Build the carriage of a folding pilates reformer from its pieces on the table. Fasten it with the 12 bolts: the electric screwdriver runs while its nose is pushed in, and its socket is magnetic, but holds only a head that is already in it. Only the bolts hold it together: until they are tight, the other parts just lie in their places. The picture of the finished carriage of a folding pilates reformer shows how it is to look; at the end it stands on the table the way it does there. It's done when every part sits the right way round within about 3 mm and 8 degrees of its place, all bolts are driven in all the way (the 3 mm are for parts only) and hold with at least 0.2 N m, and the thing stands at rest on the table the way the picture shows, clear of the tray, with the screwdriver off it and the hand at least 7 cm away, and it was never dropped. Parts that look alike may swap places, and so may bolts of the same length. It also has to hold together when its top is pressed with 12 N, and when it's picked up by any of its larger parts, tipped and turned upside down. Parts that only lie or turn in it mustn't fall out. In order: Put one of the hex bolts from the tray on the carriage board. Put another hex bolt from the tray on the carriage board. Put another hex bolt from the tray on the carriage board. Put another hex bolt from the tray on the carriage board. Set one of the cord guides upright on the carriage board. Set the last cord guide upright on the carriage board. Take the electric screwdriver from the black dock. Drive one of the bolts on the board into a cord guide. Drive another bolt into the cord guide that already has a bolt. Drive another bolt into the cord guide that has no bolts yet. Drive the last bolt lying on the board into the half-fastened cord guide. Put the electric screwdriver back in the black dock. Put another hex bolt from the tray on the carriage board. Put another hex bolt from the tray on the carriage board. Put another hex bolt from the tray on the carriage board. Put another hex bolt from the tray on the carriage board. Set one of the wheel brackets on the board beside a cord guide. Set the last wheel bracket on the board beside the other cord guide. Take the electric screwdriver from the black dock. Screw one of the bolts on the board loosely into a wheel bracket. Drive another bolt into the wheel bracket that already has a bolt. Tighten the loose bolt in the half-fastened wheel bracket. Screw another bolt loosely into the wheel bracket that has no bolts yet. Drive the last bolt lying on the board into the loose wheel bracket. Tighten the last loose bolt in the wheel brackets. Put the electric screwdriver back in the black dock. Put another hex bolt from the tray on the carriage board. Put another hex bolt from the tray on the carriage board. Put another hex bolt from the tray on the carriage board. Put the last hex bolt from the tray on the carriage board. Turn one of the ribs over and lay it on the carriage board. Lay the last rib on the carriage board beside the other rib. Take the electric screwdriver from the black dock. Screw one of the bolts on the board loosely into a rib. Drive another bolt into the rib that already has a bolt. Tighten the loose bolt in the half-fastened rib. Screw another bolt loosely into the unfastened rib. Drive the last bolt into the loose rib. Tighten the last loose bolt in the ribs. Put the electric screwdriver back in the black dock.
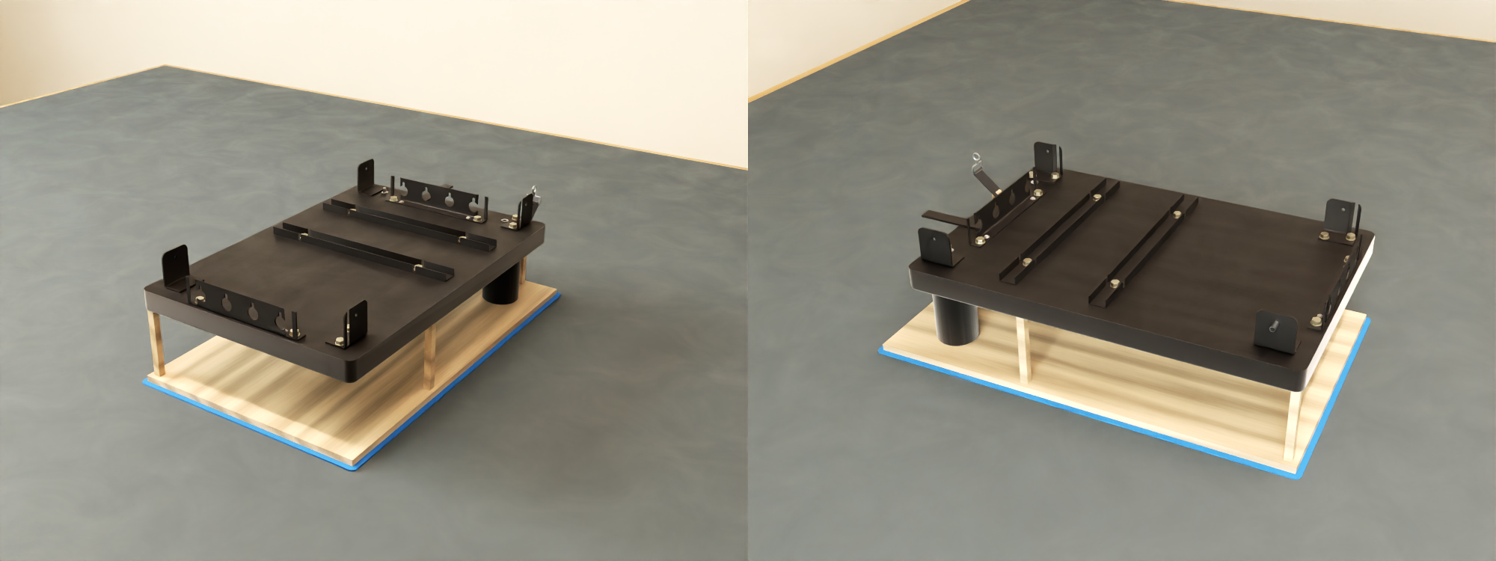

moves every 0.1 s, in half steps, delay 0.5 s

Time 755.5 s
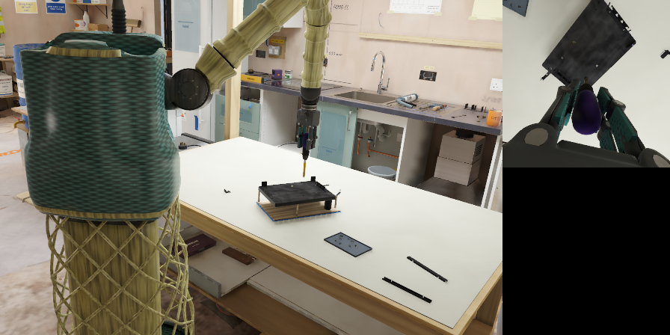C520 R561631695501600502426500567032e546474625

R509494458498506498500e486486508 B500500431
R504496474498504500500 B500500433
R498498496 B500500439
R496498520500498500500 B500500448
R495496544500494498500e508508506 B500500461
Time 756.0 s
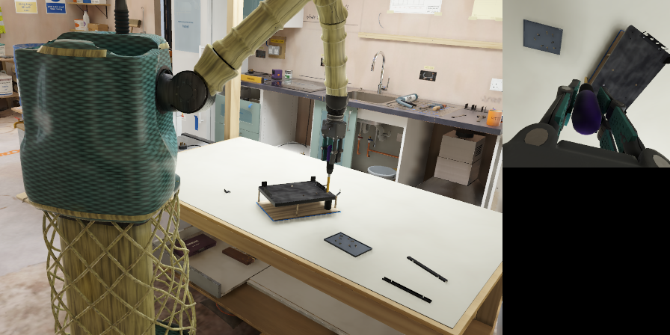C520 R584631645501600502447499585032e545469591

R493496564498492498500e514514502 B500500475
R489496580498488500500
R489496584500488500500e520518516
R491496572502490500500
R491496540502494500500e514516496
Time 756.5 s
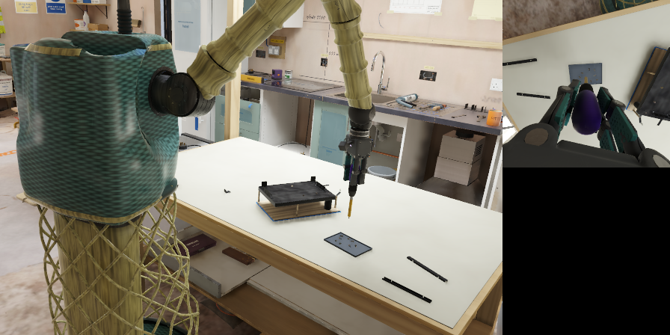C520 R592631599502600502469499595032e542470560

R494496516e512518476
hold
hold
hold
hold
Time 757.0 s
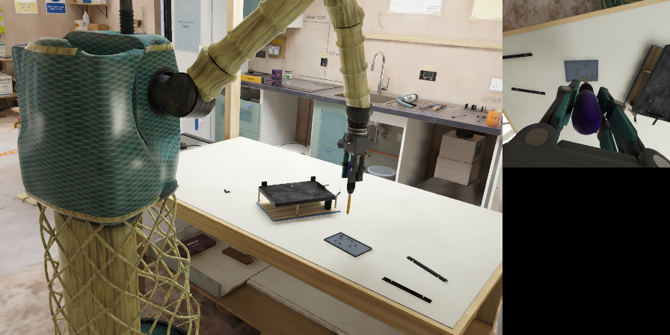C520 R591631612502600501463500593032e546473562

hold
hold
hold
hold
R502500500
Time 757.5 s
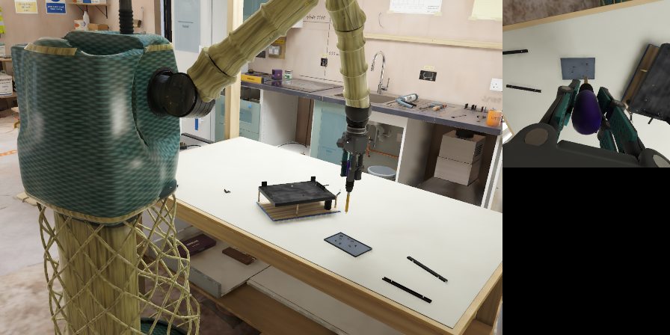C520 R591631613501600502462499593032e546474559

R496500504500494500500e500498506
R486496512500486500500e496492516
R472494522500474500500e494488526
R460494533500462500500
R454496539500454500500e500498516
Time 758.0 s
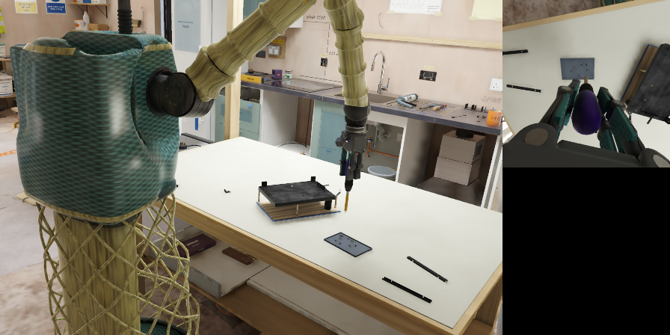C520 R590631613502600501462499593032e547475559

R453498541500450500500e496494530
R453500543500446500500
R453500541500446500500
R453500541500446500500e506506508
R449500543500446502500
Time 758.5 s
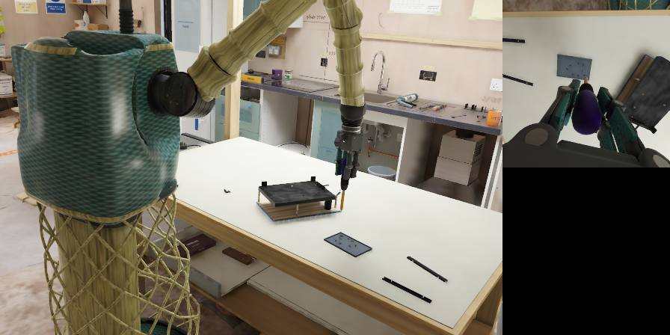C520 R584631619501600502441499581032e546472565

R447498545500446502500
R449496543500446500500e508508510
R453498541502446500500
R453500541502446500500
R453500543500446500500
